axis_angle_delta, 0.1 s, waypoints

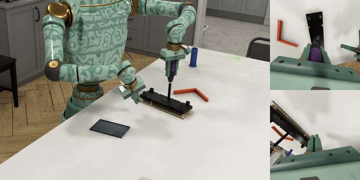R 474 -63 67, -11 50 -86, -32 -84 -44, 3. L 519 104 176, 0 0 -100, -21 -98 0, 31. Base. Camera 1615 -1150 851, -66 62 -42, 67 74 5

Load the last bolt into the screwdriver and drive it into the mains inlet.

right position: -0.6 2.1 0.7; rotation: 0.26 0.61 -0.75 9.6; gripper: 0.0
left position: 0.0 0.0 -0.6; rotation: -0.41 0.80 0.43 0.1; gripper: 0.0
base: 0.0 0.0 0.0
